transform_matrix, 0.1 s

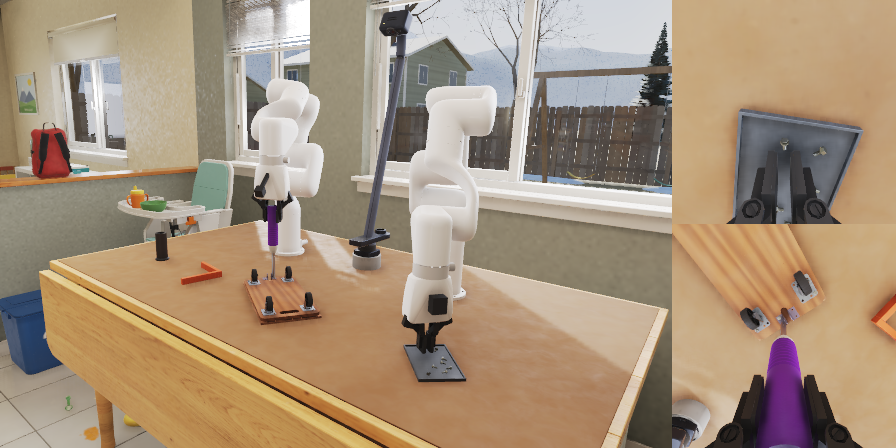R 337 -115 219, -1 -1 -100, 42 -91 1, 31. L 439 478 36, 0 0 -100, -80 61 0, 10. Camera 1305 929 500, -76 -62 -21, -64 77 2
right matrix: 0.906 0.423 -0.007 0.337 0.423 -0.906 -0.009 -0.115 -0.010 0.005 -1.000 0.219; gripper: 0.031
left matrix: -0.605 -0.796 0.003 0.439 -0.796 0.605 0.000 0.478 -0.002 -0.002 -1.000 0.036; gripper: 0.010

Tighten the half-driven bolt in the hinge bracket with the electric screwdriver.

right matrix: 0.906 0.423 -0.009 0.336 0.423 -0.906 -0.009 -0.116 -0.012 0.005 -1.000 0.214; gripper: 0.000
left matrix: -0.605 -0.796 0.004 0.439 -0.796 0.605 0.001 0.478 -0.004 -0.003 -1.000 0.032
